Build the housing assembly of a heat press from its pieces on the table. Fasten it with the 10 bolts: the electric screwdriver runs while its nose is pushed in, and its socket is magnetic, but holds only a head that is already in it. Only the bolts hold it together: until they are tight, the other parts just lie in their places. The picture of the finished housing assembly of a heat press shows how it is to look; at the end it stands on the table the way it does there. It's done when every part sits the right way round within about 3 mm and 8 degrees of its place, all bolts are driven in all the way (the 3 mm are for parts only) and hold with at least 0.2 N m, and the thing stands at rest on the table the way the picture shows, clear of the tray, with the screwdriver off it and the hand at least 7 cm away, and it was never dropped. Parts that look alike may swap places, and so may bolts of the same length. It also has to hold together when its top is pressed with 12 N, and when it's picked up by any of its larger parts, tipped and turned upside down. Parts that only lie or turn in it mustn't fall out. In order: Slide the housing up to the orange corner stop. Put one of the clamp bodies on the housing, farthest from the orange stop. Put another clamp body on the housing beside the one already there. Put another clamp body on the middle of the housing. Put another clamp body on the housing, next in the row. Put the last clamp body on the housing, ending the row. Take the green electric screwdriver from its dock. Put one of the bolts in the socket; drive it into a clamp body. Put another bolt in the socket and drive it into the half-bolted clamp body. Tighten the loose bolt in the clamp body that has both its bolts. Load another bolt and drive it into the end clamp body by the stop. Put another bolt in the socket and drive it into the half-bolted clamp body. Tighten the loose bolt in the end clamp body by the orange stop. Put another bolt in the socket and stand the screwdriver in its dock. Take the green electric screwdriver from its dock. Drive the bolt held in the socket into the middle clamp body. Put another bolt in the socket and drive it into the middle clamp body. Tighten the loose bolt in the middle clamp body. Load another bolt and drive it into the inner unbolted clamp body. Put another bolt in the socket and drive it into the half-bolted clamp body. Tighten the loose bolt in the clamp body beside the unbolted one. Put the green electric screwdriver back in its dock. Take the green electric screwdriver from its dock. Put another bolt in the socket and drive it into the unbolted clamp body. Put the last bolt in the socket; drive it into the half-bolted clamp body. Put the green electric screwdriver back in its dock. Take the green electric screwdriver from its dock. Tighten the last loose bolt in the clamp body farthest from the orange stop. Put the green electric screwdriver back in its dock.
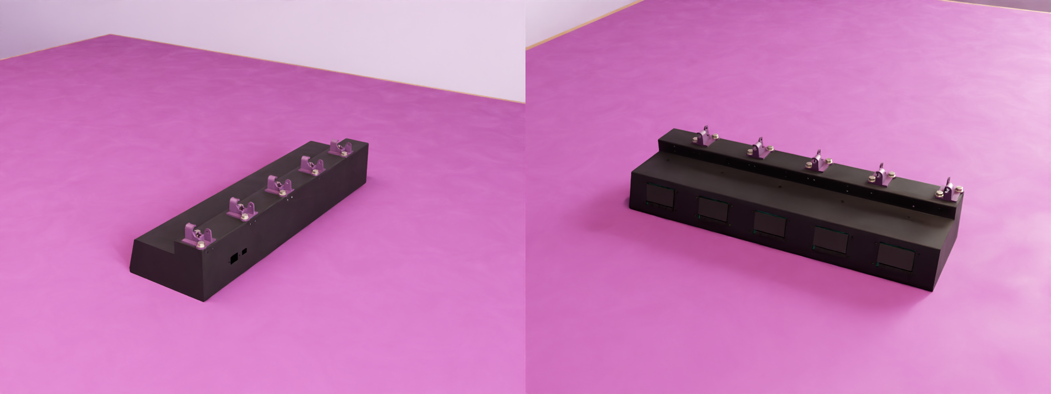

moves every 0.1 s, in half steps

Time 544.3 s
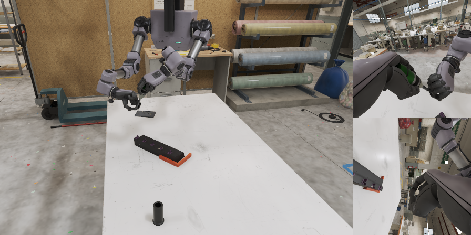C527 R449644549545552428589481542000t515541608i521551609m505545563r488543556l472540551e429612647 L462615544456588519568519570029t515476624i522432625m505432625r488457556l472460551e515613622

Rt501503499i500496498 Lt504466487i500516495m499517493
Rt501502499i500497498m500500501 Lt505465486i500517495m499517493
Ri500497499r500500501l500499501 Lt505464486i500517495m499517493
Ri500498499m500499503r500499502 Li500517495m499517493
R500502500t500501499m500499503r500499503l500499502 Li500517495m499517493
R499504501m500499503r500499503l500499502 Lt505467487i500516495m499516493
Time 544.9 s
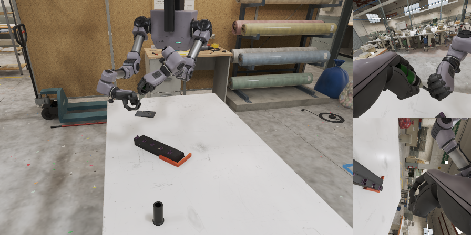C527 R449645549545552428589481542000t515541608i521550609m505544566r488542558l472539553e429612647 L462615544456588519568519570029t514476624i522432625m505432625r488457556l472460551e515613622

R496504502t500501500m500500503l500499502 Lt504468489i500515496m499516494
R494508500r500500502l500499502 Lt504469489i500515496m499515494
R493512502m500500502 Li500515496m499515494
R492518503r500499501l500500501 Lt504470490i500515496m499515494
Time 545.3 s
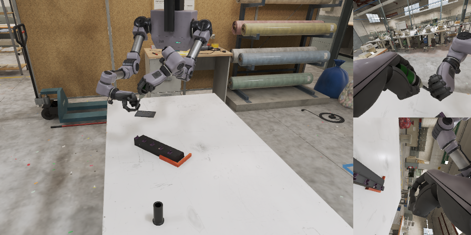C527 R448647549546552428589481542000t515541608i521550609m505544569r488541561l473538555e428612647 L462615544456588519568519570029t515476624i522432625m505432626r488457556l472460551e515613622

R488526505r500499501l500500501 Lt504471490i500514496m499515494
R485530505m500500501 Li500514496m499514494
R485532505i500499500r500500501 Lt503472491i500514496m499514494
R486528506 Lt503469490i500515496m499515494
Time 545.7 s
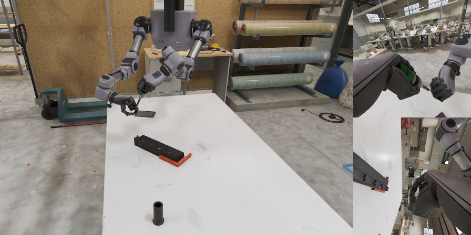C527 R445654550546552428589481542000t515541608i521550609m505544569r489541562l473538556e426611646 L462615544456588519568519570029t515476624i522432625m505432626r488457556l472460551e515613622

R488524505 Lt504467488i500516495m499516493
R492516503 Lt504467488i500516495m499516493
R494510500 Lt504469489i500515496m499516494
Lt504468488i500516495m499516493
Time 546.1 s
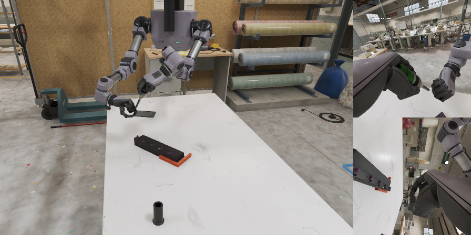C527 R443657551546552428589481542000t515541608i521550609m505544570r489541562l473538556e424610646 L462615544456588519568519570029t515476624i522432625m505432626r488457556l472460551e515613622

Lt504468489i500515496m499516494
Lt504467488i500516495m499516493
Li500516495m499516493
Lt504469490i500515496m499515494
Li500515496m499515494
R500500500 Li500515496m499515494
Lt503470490i500514496m499515494
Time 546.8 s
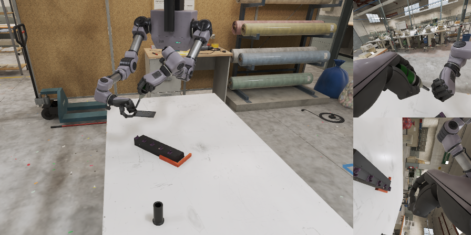C527 R443657551545552428589481542000t515541608i521550609m505544570r489541562l473538556e424610646 L462615544456588519568519570029t515476625i522432625m505432626r488457556l472460551e515613622

Lt503471490i500514496m499514494
Lt503472490i500514496m499514494
Li500514496m499514494
Lt504470490i500514496m499515494
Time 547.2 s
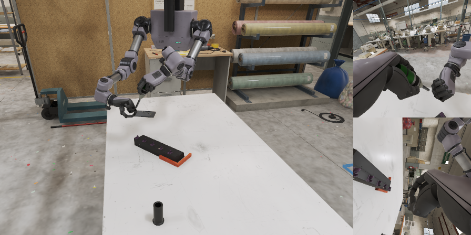C527 R443657551546552428589481542000t515541608i521550609m505544570r489541562l473538556e424610646 L462615544456588519568519570029t515476624i522432625m505432626r488457556l472460551e515613622

Lt504466487i500516495m499517493
Lt504465487i500517495m499517493
Li500517495m499517493
Li500517495m499517493
Lt505467488i500516495m499517493
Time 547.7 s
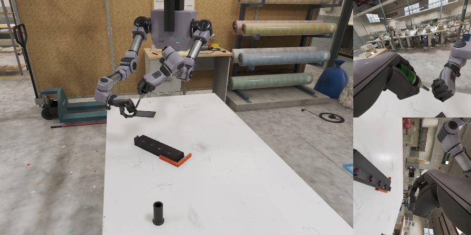C527 R443657551546552428589481542000t515541608i521550609m505544570r489541562l473538556e424610646 L462615544456588519568519570029t514476624i522432625m505432626r488457556l472460551e515613622

Lt505468488i500515495m499516493
Lt505469489i500515496m499516494
Lt504468488i500515495m499516493
Lt504466487i500516495m499517493
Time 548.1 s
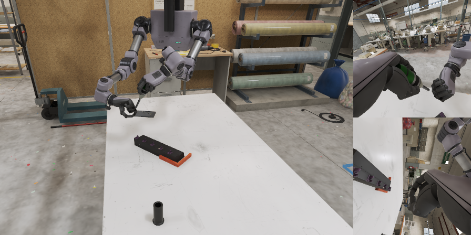C527 R443657551546552428589481542000t515541608i521550609m505544570r489541562l473538556e424610646 L462615544456588519568519570029t515476624i522432625m505432626r488457556l472460551e515613622

Li500516495m499517493
Lt504465487i500517495m499517493
Li500517495m499517493
R500500500500502500500 L501498499t505467488i500516495m499517493
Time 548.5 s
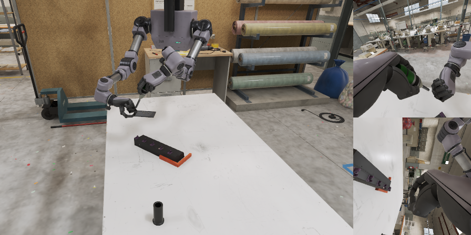C527 R443657551546552428589481542000t515541608i521550609m505544570r489541562l473538556e424610646 L462615544456588519568519570029t514476624i522432625m505432626r488457556l472460551e515613622

R494502503503504500500 L506502497499502499500t505468489i500515496m499516494
R489506509508508500500 L514506494497504497500t505469489i500515496m499515494
R481506512514514499500 L524514492497506494500t504470490i500514496m499515494
R475508515520520499500 L531522490494508492500t503471490i500514496m499515494
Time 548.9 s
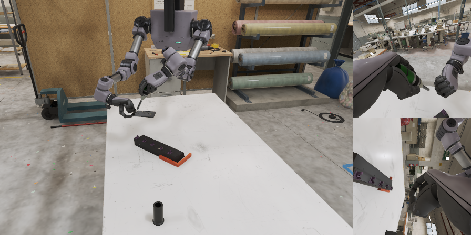C527 R441658553541556428591479536000t515541608i521550609m505544570r489541562l473538556e425614649 L465617543459589518571519568029t515476624i522432625m505432626r488457556l472460551e517614621

R471512520523522499500 L535528491494508492500i500514496m499515494
R470514521524524500500 L538530491494510492500i500514496m499514494
R467514522525526499500 L539528489492510490500t503469490i500515496m499515494
R466514523525526499500 L540528485492510490500t504467488i500516495m499517493
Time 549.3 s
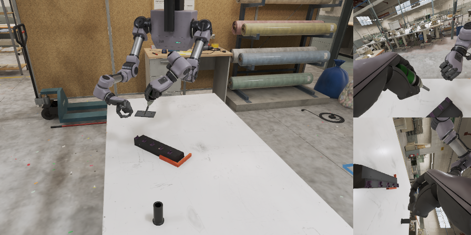C527 R433661558529569434595474514000t515541608i521550609m505544570r489541562l473538556e425621657 L473624541466593516577517562029t515476624i522432625m505432626r488457556l472460551e523615619

R467512524524524500500 L537530485494510489500t504468488i500516495m499516493
R470512524524524500500 L537530482494510489500t504469489i500515496m499516494
R467512524525526499500 L539530481492510490500t504468488i500516495m499516493
R464510525525526499500 L540528482492510490500t504467488i500516495m499516493
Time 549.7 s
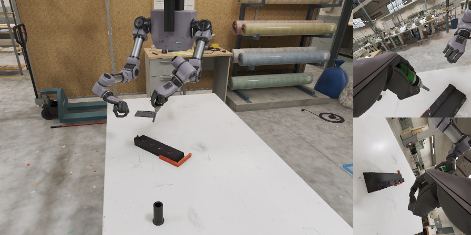C527 R426664563518581444596473491000t515541608i521550609m505544570r489541562l473538556e425626663 L481631537474596514582514555029t515476624i522432625m505432626r488457556l472460551e528615617

R466512523524524500500 L539526487494510492500t504468488i500515495m499516493
R466514520524524500500 L538526488494510492500t504468489i500515496m499516494
R466516520527526500500 L541528491492510490500i500515496m499516494
R466516520527524500500 L541530491492510490500i500515496
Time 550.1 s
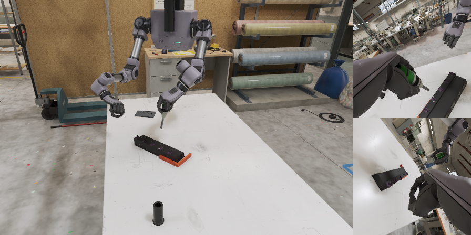C527 R418668569509590458592476468000t515541608i521550609m505544570r489541562l473538556e424628667 L490637535481598511587511548029t515476624i522432625m505432626r488457556l472460551e533615615

R464516522525524499500 L540530488492510490500t504469489i500515496m499516493
R466514523524524500500 L539528487492510490500t503470490i500515496m499516494
R467510522524526500500 L536530487492510490500i500515496m499515494
R467510522524526500500 L537534485494510489500t503471490i500515496m499515494
